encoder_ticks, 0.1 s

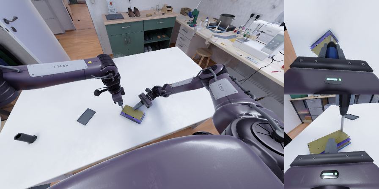R joints 74 40 -130 75 13 60 -124, 446 -81 46, -24 92 -30, 97 26 1, 0. L joints 101 12 -110 89 -71 11 79, 471 5 140, -1 -2 -100, 100 1 -1, 28. Torso joints 713. Base. Camera 122 -25 655, 56 -19 -80, -33 -95 0
2893,2507,573,2900,2201,2735,634,0,3197,2180,798,3066,1237,2179,2942,28,713,0,0,2048

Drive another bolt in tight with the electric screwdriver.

2894,2505,569,2898,2197,2730,634,4,3189,2182,792,3066,1247,2169,2941,0,712,0,0,2048
